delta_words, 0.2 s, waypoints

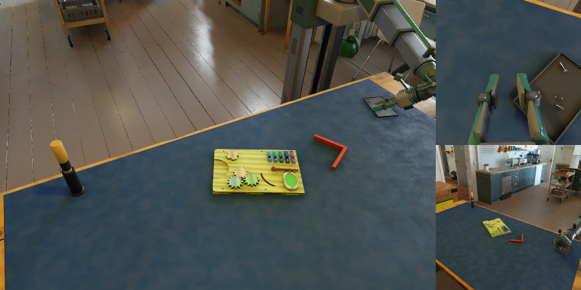R 678 813 1131, -61 67 42, 57 0 82, 26. Base. Camera 872, 0 67 74, 100 0 0

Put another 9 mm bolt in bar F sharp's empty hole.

R right 48 down 19 away 36 tipaway 4 ccw 5 tipleft 5 close 4 B500501500
